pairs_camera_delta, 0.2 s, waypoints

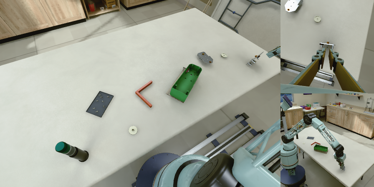R 817 -249 807, -21 28 94, 78 -53 34, 15. Base. Head 2 57. Camera 664, 0 -55 -84

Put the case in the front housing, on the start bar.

position x=+10 y=+22 z=+12 rotation rx=+11.4 ry=-7.9 rz=+5.4 | base forward=+0 left=+0 turn_left=+0.0
